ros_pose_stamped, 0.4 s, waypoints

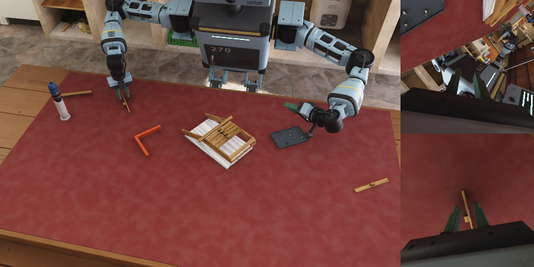R 308 -509 31, 0 0 -100, -59 81 0, 30. L 385 295 168, -56 -77 -30, 33 -54 77, 30. Base. Camera 1556 206 1241, -65 -17 -74, -22 97 -3
right_pose: {position: {x: 0.3080, y: -0.5089, z: 0.0305}, orientation: {x: 0.309, y: -0.951, z: -0.001, w: 0.002}}
right_gripper: {position: 0.0297}
left_pose: {position: {x: 0.3854, y: 0.2950, z: 0.1676}, orientation: {x: 0.807, y: -0.001, z: -0.348, w: 0.477}}
left_gripper: {position: 0.0297}
base: {forward: 0.0000, left: 0.0000, turn_left: 0.000}

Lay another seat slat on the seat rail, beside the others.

right_pose: {position: {x: 0.3089, y: -0.5084, z: 0.0174}, orientation: {x: 0.308, y: -0.951, z: 0.000, w: 0.001}}
left_pose: {position: {x: 0.3853, y: 0.2950, z: 0.1676}, orientation: {x: 0.808, y: 0.001, z: -0.351, w: 0.474}}
